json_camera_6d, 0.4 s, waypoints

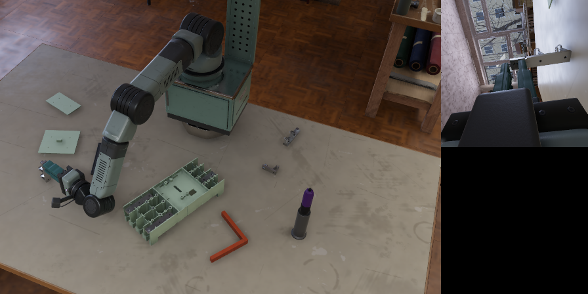R -548 66 1660, -80 -48 36, -6 66 75, 14. Camera 1347, 4 -70 -72
{"arm": {"position": [-0.548, 0.066, 1.660], "rotation": [0.601, -0.579, 0.551, -0.056, 0.657, 0.752], "gripper": 0.014}}

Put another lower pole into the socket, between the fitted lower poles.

{"arm": {"position": [-0.556, 0.063, 1.666], "rotation": [0.593, -0.558, 0.580, -0.098, 0.665, 0.740], "gripper": 0.014}}
